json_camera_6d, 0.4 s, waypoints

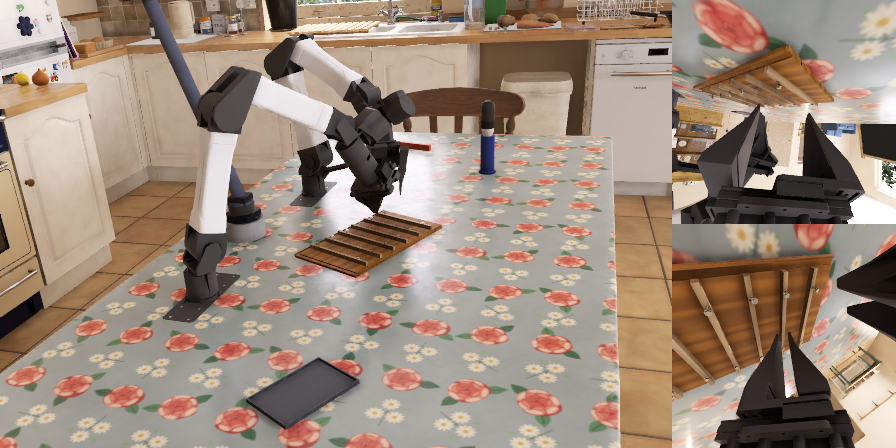R 89 -39 1559, 52 68 52, 38 -73 57, 12. L 124 -79 1646, 8 90 -42, 100 -9 0, 60. Camera 1389, -7 -92 -38
{"right": {"position": [0.089, -0.039, 1.559], "rotation": [-0.762, 0.096, 0.640, 0.383, -0.730, 0.566], "gripper": 0.012}, "left": {"position": [0.124, -0.079, 1.646], "rotation": [0.037, 0.421, 0.906, 0.996, -0.092, 0.002], "gripper": 0.060}}

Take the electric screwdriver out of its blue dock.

{"right": {"position": [0.089, -0.039, 1.559], "rotation": [-0.762, 0.096, 0.640, 0.383, -0.730, 0.566], "gripper": 0.012}, "left": {"position": [0.194, -0.138, 1.710], "rotation": [-0.140, 0.629, 0.765, 0.916, -0.211, 0.342], "gripper": 0.060}}
